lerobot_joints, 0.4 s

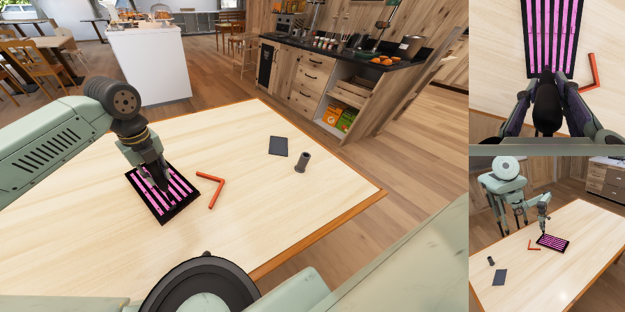R joints -72 105 68 122 66 99 -77, 593 45 170, 1 1 -100, 36 -93 0, 31. Torso joints 576. Base. Head -26 45. Camera 228 -36 548, 63 -31 -71, -44 -90 0
{"j1.pos": -71.5, "j2.pos": 104.9, "j3.pos": 68.0, "j4.pos": 122.2, "j5.pos": 66.1, "j6.pos": 99.4, "j7.pos": -76.9, "grip.pos": 25, "t1.pos": 576.3, "forward.pos": 0.0, "left.pos": 0.0, "turn_left.pos": 0.0, "pan.pos": -26.1, "tilt.pos": 45.1}

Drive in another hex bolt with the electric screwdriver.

{"j1.pos": -71.4, "j2.pos": 104.5, "j3.pos": 68.7, "j4.pos": 122.1, "j5.pos": 66.1, "j6.pos": 99.3, "j7.pos": -76.8, "grip.pos": 0, "t1.pos": 576.0, "forward.pos": 0.0, "left.pos": 0.0, "turn_left.pos": 0.0, "pan.pos": -26.1, "tilt.pos": 45.1}
